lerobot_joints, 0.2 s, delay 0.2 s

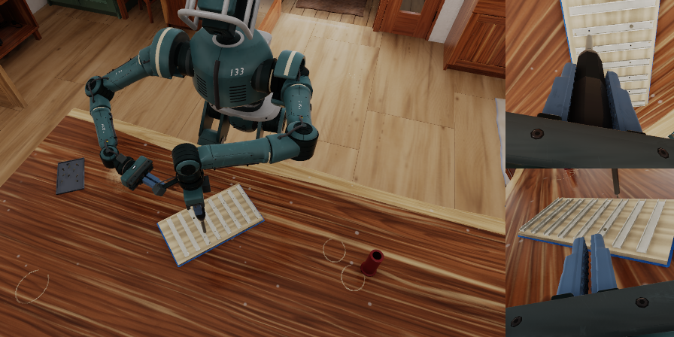R joints 35 58 -57 104 -34 40 -93, 433 -107 82, 17 97 -17, 99 -17 1, 5. L joints 100 20 -87 76 -83 98 -3, 524 82 199, 0 0 -100, -86 -51 0, 28. Torso joints 299. Base. Camera 978 407 1072, -57 -20 -80, -32 95 -1
{"right_j1.pos": 34.9, "right_j2.pos": 58.5, "right_j3.pos": -56.8, "right_j4.pos": 103.8, "right_j5.pos": -33.5, "right_j6.pos": 39.9, "right_j7.pos": -92.8, "right_grip.pos": 5, "left_j1.pos": 99.6, "left_j2.pos": 20.5, "left_j3.pos": -87.4, "left_j4.pos": 76.4, "left_j5.pos": -82.7, "left_j6.pos": 97.8, "left_j7.pos": -3.1, "left_grip.pos": 26, "t1.pos": 298.5, "forward.pos": 0.0, "left.pos": 0.0, "turn_left.pos": 0.0}

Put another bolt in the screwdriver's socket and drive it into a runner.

{"right_j1.pos": 34.9, "right_j2.pos": 58.5, "right_j3.pos": -56.8, "right_j4.pos": 103.8, "right_j5.pos": -33.5, "right_j6.pos": 39.9, "right_j7.pos": -92.8, "right_grip.pos": 7, "left_j1.pos": 98.8, "left_j2.pos": 20.9, "left_j3.pos": -87.7, "left_j4.pos": 76.5, "left_j5.pos": -83.3, "left_j6.pos": 97.0, "left_j7.pos": -3.6, "left_grip.pos": 0, "t1.pos": 298.6, "forward.pos": 0.0, "left.pos": -0.1, "turn_left.pos": 0.0}
